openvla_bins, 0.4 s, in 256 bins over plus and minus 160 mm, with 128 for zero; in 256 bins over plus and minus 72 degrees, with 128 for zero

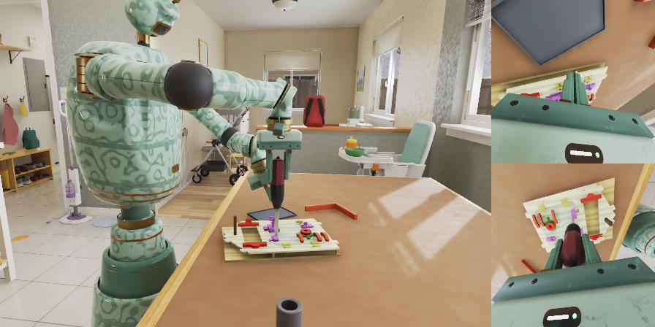R 87 31 866, 0 98 21, -99 2 -12, 34. L 102 136 1053, 37 93 -7, 91 -38 -15, 2. Base. Camera 410, 0 -98 -20

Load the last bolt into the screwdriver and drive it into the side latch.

128 128 128 128 128 128 57 130 131 109 150 195 106 0 128 128 128
